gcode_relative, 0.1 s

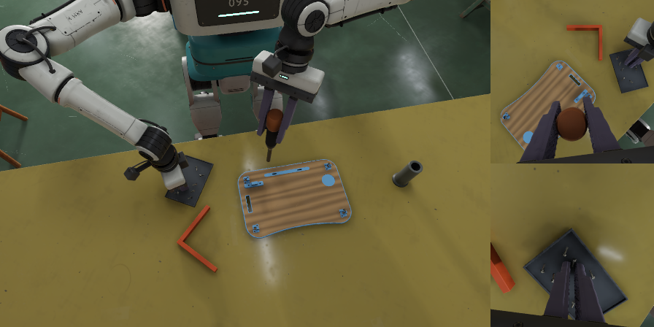R 435 -217 16, -2 7 -100, -97 -24 0, 8. L 456 24 280, 28 -20 -94, -58 -82 0, 35. Base. Camera 806 -93 871, -43 7 -90, 16 99 0

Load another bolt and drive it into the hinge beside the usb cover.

T1 G91 G1 X0.0 Y0.0 Z0.0 A0.0 B0.0 C0.0 S0.2
T2 G91 G1 X0.0 Y0.0 Z0.0 A0.0 B0.0 C0.0 S24.7
